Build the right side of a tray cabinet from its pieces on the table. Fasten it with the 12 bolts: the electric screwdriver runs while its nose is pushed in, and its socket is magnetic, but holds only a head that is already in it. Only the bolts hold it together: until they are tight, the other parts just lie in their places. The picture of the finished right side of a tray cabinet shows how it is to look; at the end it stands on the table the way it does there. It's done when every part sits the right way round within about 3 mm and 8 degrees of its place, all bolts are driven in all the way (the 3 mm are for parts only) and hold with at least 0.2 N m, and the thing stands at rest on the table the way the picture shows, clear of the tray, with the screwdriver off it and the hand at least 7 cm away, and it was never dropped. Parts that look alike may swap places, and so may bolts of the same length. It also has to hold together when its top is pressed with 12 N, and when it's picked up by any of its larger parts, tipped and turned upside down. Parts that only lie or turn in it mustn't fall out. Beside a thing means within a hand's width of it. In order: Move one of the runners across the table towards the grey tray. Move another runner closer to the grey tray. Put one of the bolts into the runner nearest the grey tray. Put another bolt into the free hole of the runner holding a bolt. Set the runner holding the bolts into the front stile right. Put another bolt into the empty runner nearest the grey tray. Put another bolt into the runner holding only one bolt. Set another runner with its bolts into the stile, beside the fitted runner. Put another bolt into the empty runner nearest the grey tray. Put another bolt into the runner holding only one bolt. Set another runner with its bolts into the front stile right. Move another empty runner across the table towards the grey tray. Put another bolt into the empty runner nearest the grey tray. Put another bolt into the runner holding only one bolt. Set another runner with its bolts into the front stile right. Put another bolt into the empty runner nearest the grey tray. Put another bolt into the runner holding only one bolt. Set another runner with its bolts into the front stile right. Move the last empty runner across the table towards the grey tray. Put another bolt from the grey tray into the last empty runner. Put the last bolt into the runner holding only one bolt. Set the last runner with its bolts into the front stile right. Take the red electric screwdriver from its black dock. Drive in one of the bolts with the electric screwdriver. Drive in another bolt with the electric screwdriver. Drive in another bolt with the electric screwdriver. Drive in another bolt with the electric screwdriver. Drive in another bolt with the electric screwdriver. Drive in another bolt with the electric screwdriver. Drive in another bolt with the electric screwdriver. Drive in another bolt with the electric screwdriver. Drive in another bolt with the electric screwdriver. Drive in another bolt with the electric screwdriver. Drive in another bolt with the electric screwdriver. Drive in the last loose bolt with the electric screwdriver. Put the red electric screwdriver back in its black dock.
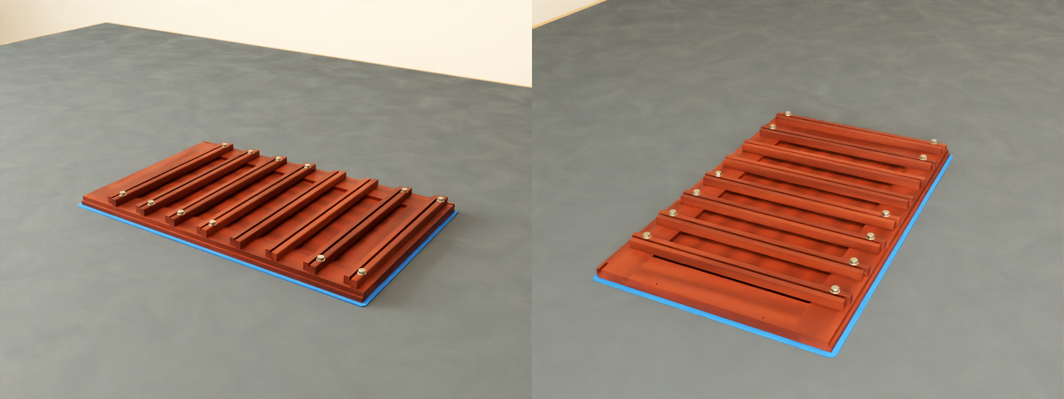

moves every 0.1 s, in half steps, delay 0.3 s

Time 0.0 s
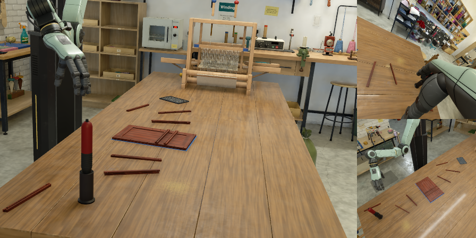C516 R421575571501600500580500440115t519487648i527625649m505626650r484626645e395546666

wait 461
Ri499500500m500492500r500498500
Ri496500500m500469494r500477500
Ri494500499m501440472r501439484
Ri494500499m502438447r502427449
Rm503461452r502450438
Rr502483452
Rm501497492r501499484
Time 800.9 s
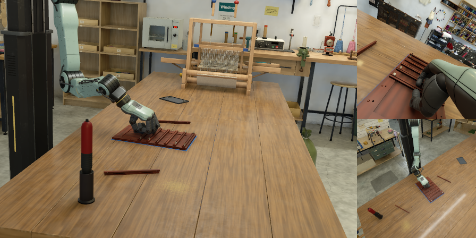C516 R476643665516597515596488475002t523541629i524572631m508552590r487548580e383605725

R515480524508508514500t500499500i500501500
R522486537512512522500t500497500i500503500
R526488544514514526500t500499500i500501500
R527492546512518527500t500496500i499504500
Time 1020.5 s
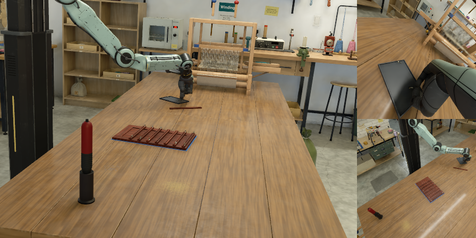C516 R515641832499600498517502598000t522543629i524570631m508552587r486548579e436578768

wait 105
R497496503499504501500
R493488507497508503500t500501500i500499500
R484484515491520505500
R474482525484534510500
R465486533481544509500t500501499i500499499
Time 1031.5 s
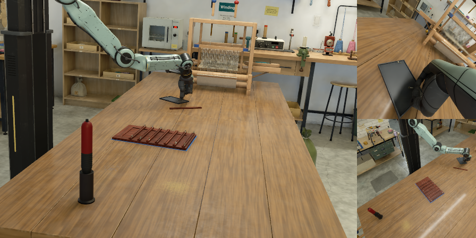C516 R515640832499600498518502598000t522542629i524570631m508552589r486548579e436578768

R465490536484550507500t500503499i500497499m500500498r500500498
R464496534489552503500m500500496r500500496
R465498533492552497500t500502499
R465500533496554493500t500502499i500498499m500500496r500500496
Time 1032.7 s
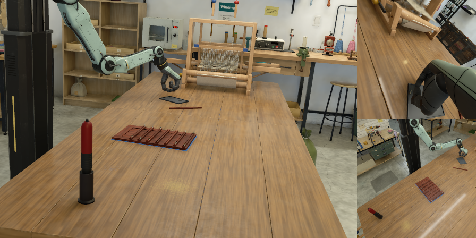C516 R495638850496600499594504532000t522547627i525565629m508553581r486550572e408592778

Rt500501500i500499500
hold
Rt500501500
Rt500502500
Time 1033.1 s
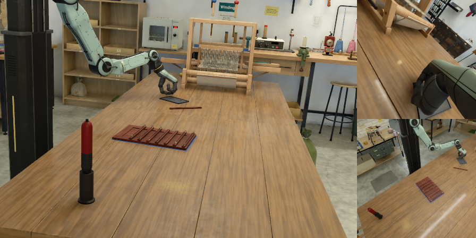C516 R494643852498600500597502526000t522548628i525565630m508553580r486550571e407592778

hold
Ri500498499
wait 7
R500502500
R500506500
R499508501
R499506501
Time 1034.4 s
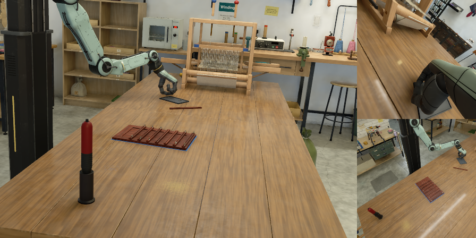C516 R494643852498600500596502526000t522549628i525565630m508553580r486550571e407592778

hold
hold
hold
hold
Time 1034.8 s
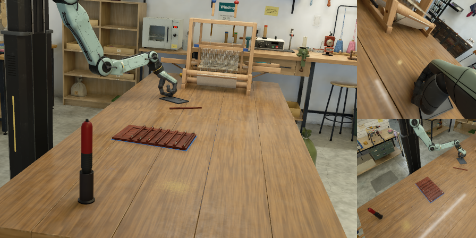C516 R494644852498600500596502526000t522549628i525565630m508553580r486550571e407592778

hold
R502500496
R503500492
R506500489
R506500489
R505500487
R506500486
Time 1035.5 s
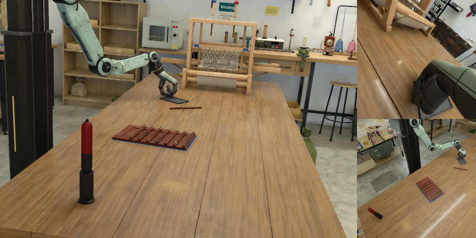C516 R494644851498600500596502526000t522549628i525564630m508553580r486550571e407592777

R506500486
R506500489
R504500490
R505500487
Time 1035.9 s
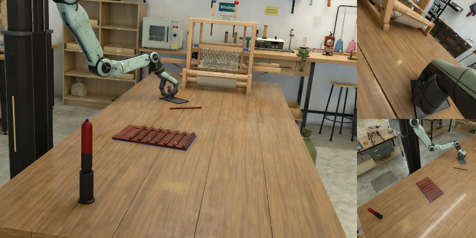C516 R495644848498600500597502526000t522549628i525565630m508553580r486550571e407593776

R506500486
R506500486
R506496489
R503494492
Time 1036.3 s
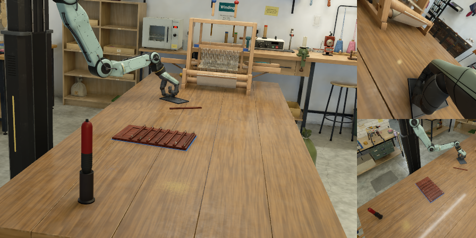C516 R497644845498600500596502526000t522549628i525565630m508553580r486550571e407594774

R503490489i500499500
R506486480t500499500i500501500m500500503r500499504
R511486473t500496501i500504501r500499507
R511492471t500494501i499505501m500498506r500499508
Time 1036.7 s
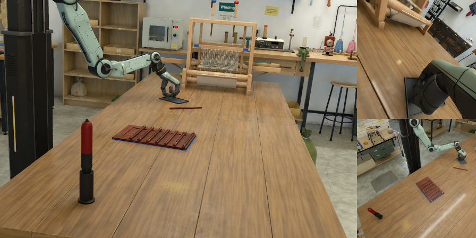C516 R498643842498600500596502526000t522549628i525565630m508553580r486550571e407594773

R506496478m500499505
Rt500497500m500499505
R500500497
Rm500501502
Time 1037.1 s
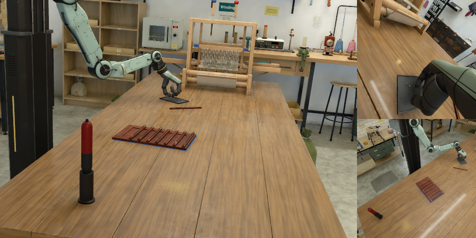C516 R500641837498600501596502526000t522544629i524569631m508552585r486549579e407595771

hold
hold
hold
hold
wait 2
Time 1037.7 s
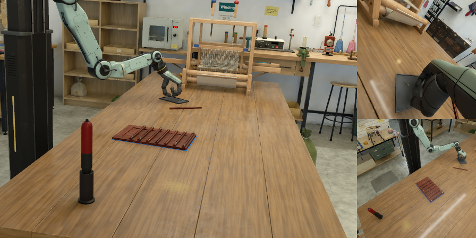C516 R500641837498600500596502526000t522542629i524570631m508552589r486549580e407595770

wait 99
R500496503501504501500
R500490506501510501500
R498488510500520500500i500501499
R497494514499530501500
R497502517499532501500
R497510514499526499500
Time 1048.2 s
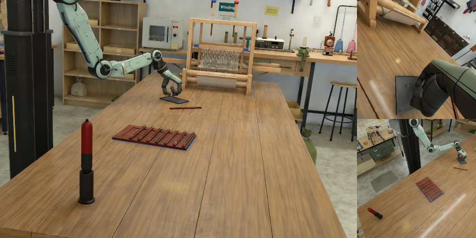C516 R500640837498600501598502521000t522542629i524570631m508552589r486549580e407595771

R497512508500516497500
hold
R499500499500502500500
hold
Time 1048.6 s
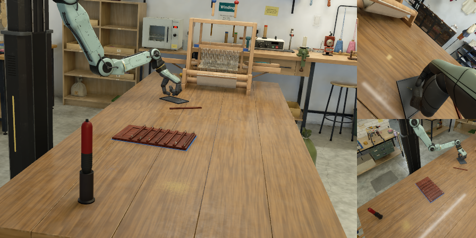C516 R499641841498600501600502499000t522542629i524571630m508553589r486549580e408592776

hold
hold
R500500500
hold
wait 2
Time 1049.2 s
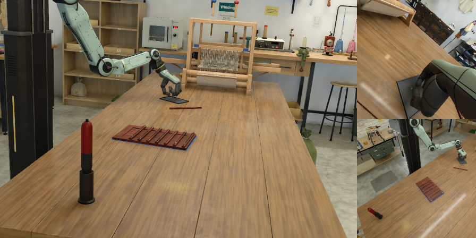C516 R499641840498600501600502498000t522542629i524571630m508553589r486549580e408592777

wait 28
R500502506
R498506516
R498510518
R497512514
R498514510
R500514503
